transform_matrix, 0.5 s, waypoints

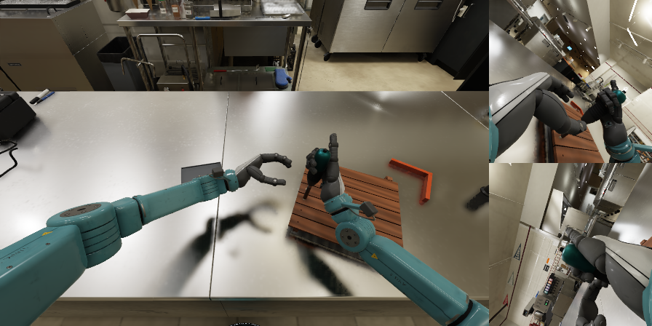R 515 -142 230, 39 82 41, 90 -43 -1, 0, tips 67 96 78, 20 29 80, 5 25 66. L 519 -111 145, -34 -94 7, -94 34 0, 56, tips 15 -11 124, 21 -82 126, 4 -82 126. Base. Head 0 48. Camera 151 0 591, 67 0 -74, 0 -100 0
right matrix: -0.171 0.903 0.393 0.515 -0.375 -0.429 0.822 -0.142 0.911 -0.007 0.412 0.230; gripper: 0.000; thumb: 0.067 0.096 0.078; index: 0.020 0.029 0.080; middle: 0.005 0.025 0.066
left matrix: 0.019 -0.941 -0.338 0.519 0.067 0.339 -0.939 -0.111 0.998 -0.005 0.070 0.145; gripper: 0.056; thumb: 0.015 -0.011 0.124; index: 0.021 -0.082 0.126; middle: 0.004 -0.082 0.126
base: 0.000 0.000 0.000
head: -0.001 0.839

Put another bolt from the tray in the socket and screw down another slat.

right matrix: -0.180 0.892 0.414 0.516 -0.363 -0.452 0.815 -0.142 0.914 -0.004 0.405 0.233; thumb: 0.065 0.096 0.080; index: 0.021 0.029 0.069; middle: 0.005 0.029 0.060
left matrix: 0.019 -0.941 -0.339 0.519 0.068 0.339 -0.938 -0.111 0.998 -0.005 0.070 0.145; index: 0.021 -0.083 0.126; middle: 0.005 -0.082 0.126
